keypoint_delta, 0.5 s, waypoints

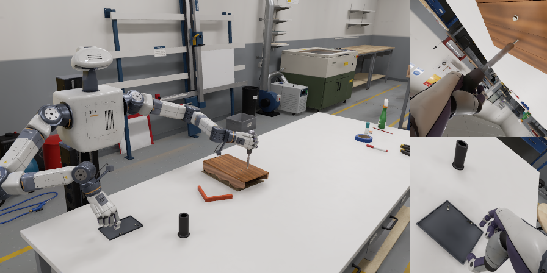R -348 765 1166, -8 97 23, 79 21 -58, 42, tips 15 8 118, 15 86 119, 6 43 74, -10 40 66, -21 39 60. L 282 618 1716, 71 10 70, -67 -21 71, 0, tips 35 -64 103, 20 -39 66, 5 -37 66, -9 -31 64, -21 -30 63. Base. Camera 815, 1 33 94, 100 -3 0

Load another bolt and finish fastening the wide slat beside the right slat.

R500500500496498503503500498t499501500i500500500m499500500r500500500l500500500 L499500502500502499500502499t500499500i500494493m500492494r498490492l500489484 B500500500
